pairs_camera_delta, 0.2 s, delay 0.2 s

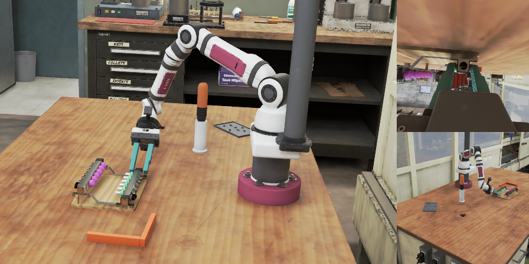R -166 103 1632, -10 74 -66, 100 7 -7, 27. Camera 652, 5 -95 -31

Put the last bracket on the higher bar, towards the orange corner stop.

position x=+0 y=-5 z=-1 rotation rx=+0.1 ry=-0.1 rz=+0.2
